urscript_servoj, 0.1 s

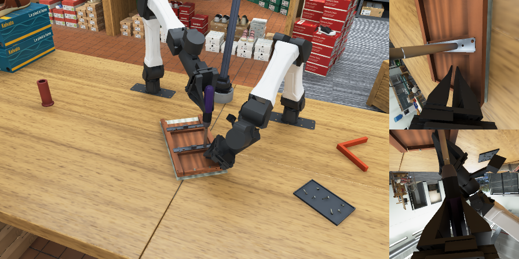R joints 48 1 114 1 91 -1, 379 50 179, 62 66 -42, -74 67 -2, 27. L joints 15 27 104 24 53 35, 424 72 32, 16 -67 -73, -13 71 -69, 8. Camera 1211 289 725, -77 -26 -59, -34 94 3
servoj([0.8378, 0.0117, 1.9869, 0.0097, 1.5849, -0.0115]) # right
rq_move(163) # right
servoj([0.2705, 0.4675, 1.8229, 0.4196, 0.9248, 0.6141]) # left
rq_move(227) # left

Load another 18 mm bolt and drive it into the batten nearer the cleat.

servoj([0.8378, 0.0116, 1.9857, 0.0112, 1.5849, -0.0115]) # right
rq_move(198) # right
rq_move(226) # left
